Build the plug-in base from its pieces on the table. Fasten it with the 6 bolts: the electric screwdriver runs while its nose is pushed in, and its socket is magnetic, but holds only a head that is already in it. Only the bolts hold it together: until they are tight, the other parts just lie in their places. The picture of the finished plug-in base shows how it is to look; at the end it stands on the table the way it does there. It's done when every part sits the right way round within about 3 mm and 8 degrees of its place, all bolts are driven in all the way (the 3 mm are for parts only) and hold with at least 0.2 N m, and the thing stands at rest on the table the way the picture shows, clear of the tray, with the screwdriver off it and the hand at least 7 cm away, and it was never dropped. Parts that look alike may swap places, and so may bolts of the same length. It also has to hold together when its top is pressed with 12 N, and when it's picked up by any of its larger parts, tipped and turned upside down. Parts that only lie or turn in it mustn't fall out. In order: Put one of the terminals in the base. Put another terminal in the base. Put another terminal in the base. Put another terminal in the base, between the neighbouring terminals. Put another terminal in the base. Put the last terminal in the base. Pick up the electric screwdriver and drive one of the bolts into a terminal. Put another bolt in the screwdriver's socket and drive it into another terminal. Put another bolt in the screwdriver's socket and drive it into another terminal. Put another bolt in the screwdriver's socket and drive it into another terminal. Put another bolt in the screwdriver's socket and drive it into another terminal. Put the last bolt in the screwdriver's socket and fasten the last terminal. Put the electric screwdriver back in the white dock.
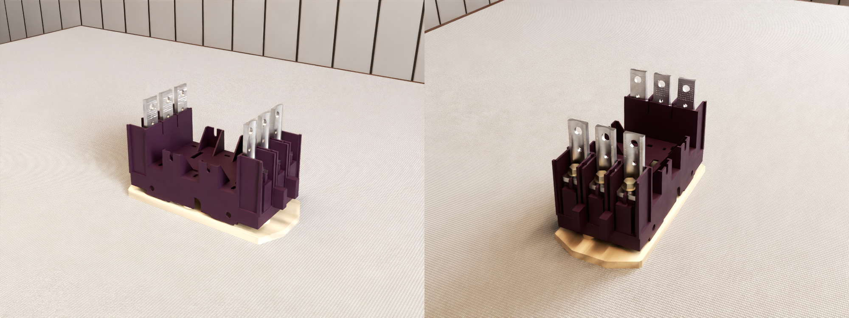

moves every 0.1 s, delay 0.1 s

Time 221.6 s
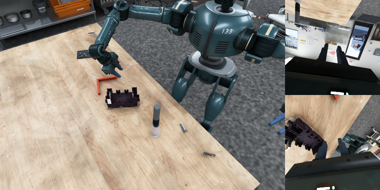C548 R469684458540587528524460589036e471620511 L619650343412525460541500409028e716638422

R499506546522515514500
R495508544521514515500
R492508542520513516500
R488510541520513517500
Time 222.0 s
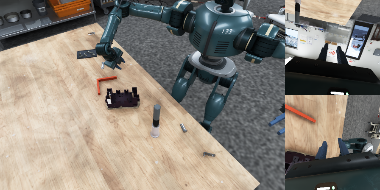C548 R469687478530583547551444565036e472621521 L619650343412525460541500409028e716638422

R486512540519513518500e502502508
R483514538518512519500
R480515536517511520500
R477517534516510521500
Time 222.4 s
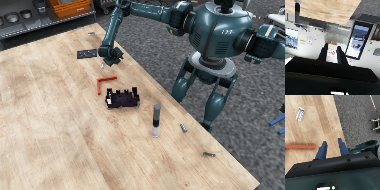C548 R462692495520574565576447537036e473622525 L619650343412525460541500409028e716639422

R475519531515510522500e498511498
R470521527514509522500
R465524523513508522500e496515484
R463525516511506520500
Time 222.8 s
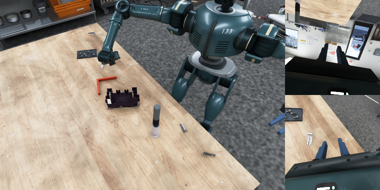C548 R451700508509562578594469514036e472626524 L619650343412525460541500409028e716638422

R463524509509504517500e496521473
R466521504506503513500 Le500496500
R472518501504502509500e500521476
R480513497502500506500
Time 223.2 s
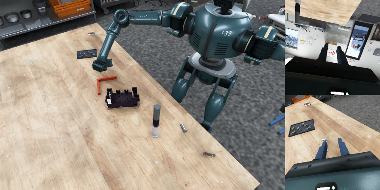C548 R436710513501551586600493504036e470634512 L619650343412525460541500409028e716639422

R487512497501500503500
R491506495
R495503497500500501500
hold
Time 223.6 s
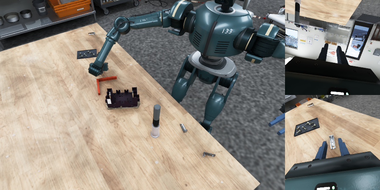C548 R429715512499549587600499502036e471640505 L619650343412525460541500409028e716638422

R499501500
hold
hold
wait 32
R500502500
